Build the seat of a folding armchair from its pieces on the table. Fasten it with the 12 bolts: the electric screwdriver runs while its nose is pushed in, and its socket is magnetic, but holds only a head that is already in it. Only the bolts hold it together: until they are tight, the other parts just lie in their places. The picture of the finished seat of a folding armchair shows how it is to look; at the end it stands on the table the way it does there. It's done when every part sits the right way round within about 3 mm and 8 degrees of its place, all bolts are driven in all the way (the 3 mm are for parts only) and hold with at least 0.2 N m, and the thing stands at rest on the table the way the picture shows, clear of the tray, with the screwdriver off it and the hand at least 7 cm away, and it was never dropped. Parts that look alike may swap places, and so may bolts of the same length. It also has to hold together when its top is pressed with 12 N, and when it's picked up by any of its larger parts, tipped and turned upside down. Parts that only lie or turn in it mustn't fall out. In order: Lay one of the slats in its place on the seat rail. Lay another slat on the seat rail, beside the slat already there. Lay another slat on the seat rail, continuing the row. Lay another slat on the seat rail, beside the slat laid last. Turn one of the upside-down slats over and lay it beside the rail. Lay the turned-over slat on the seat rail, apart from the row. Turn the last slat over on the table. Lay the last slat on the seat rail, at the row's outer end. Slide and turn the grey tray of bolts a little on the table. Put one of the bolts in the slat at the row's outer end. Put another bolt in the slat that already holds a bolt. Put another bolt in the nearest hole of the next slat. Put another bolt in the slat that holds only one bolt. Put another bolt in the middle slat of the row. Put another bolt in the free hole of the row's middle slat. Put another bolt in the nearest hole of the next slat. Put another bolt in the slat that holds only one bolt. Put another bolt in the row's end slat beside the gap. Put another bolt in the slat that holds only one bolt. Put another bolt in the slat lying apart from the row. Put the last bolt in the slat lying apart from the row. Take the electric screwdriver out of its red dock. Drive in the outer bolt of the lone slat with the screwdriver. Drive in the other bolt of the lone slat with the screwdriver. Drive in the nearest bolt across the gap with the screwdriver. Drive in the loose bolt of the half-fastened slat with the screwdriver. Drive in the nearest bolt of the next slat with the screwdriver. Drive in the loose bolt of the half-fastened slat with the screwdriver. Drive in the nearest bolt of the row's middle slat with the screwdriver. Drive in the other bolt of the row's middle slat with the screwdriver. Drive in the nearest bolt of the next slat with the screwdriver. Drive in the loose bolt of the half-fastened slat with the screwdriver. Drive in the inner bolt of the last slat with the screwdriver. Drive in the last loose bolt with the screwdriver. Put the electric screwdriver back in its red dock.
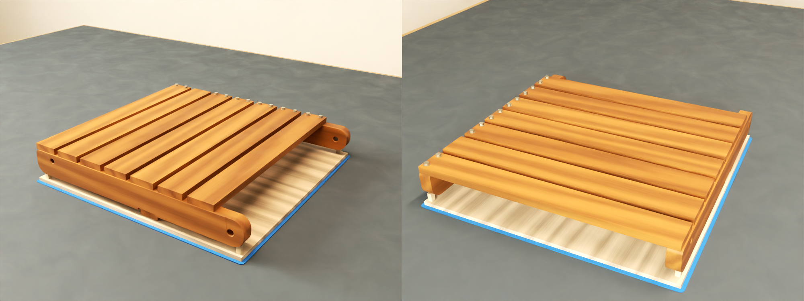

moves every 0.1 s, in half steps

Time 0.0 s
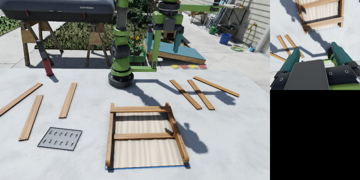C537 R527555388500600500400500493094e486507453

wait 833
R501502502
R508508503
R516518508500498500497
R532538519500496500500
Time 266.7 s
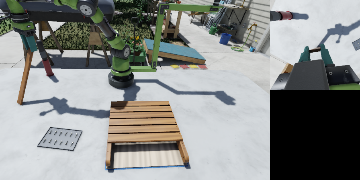C537 R374574428500600500584500446033e451522424

R514418488
R508432492
R503454497
R499472498
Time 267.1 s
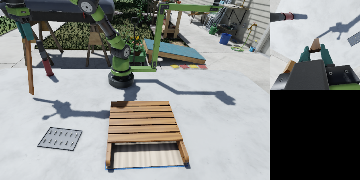C537 R375561426500600500583500445033e452520427

hold
R500498500
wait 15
R500498500
hold
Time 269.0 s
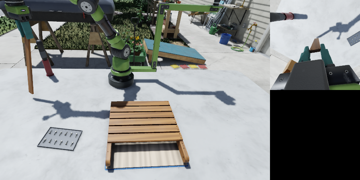C537 R375560426500600500583500445033e451520428

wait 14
R500500500500500500508
R504492500500498500500
R509482501501496497500
R531472502507486495500
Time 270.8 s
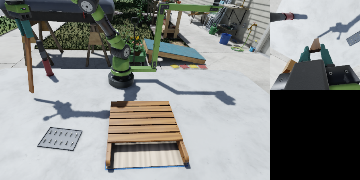C537 R376558426500600500584500446033e451520428

R556470505512472493500
R574472506517460493500
R580478505520452491500
R573486504523448493500
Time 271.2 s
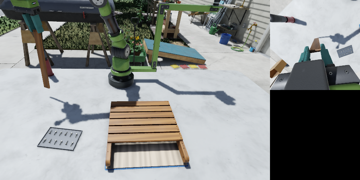C537 R390553428503599512596500471033e463514433

R562492502524446494500
R548498500524446496500
R536502498523448499500
R523504493523448503500
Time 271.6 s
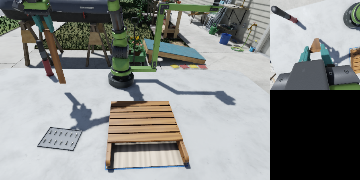C537 R401552428497596529600500509033e473509442

R512508488524448505500
R500512480522448506500
R491514473521448509500
R479518465520448511500
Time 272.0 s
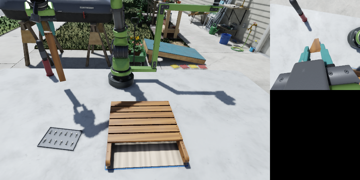C537 R401554424478589541588500547033e476508447

R469526457519448514500
R466538456516454513500
R471546462511466511500
R496542465505480507500
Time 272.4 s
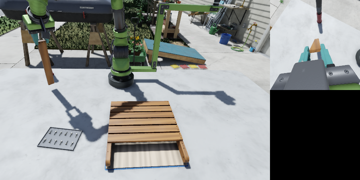C537 R395562415457581540568500573033e477508444

R526532463
R552524454
R566524446
R571526438499500498500
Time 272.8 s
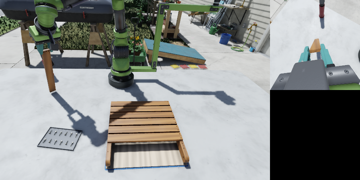C537 R404568405455580539566501575033e479509442

R573526437498500496500
R576532433495500493500
R578542433488500488500
R575550436486500482500
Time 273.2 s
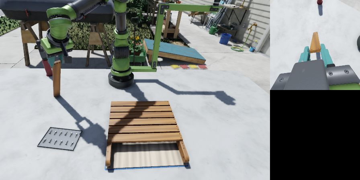C537 R420575391459584536566500575033e483510436

R570554440483500481500
R567562442483500481500
R563568443483500481500
R558574447484500483500
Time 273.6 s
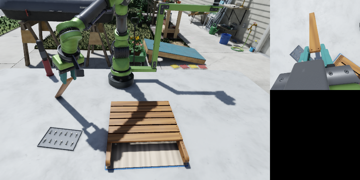C537 R435588379470592526566500575033e485512430

R554578453483500481500
R549584458483500481500
R545588462483500481500
R538592467483500481500
